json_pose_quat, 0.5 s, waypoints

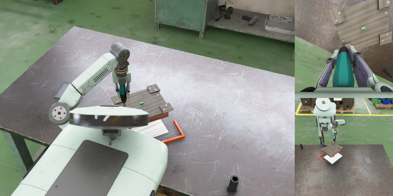R 588 185 337, 0 0 -100, 49 -87 0, 27. Base. Camera -468 -399 1448, 67 29 -69, 39 -92 -1
{"arm": {"position": [0.588, 0.185, 0.337], "rotation": [0.002, 0.968, 0.251, -0.001], "gripper": 0.027}, "base": [0.000, 0.000, 0.000]}

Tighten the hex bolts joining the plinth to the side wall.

{"arm": {"position": [0.592, 0.177, 0.338], "rotation": [0.002, 0.970, 0.243, 0.001], "gripper": 0.000}}
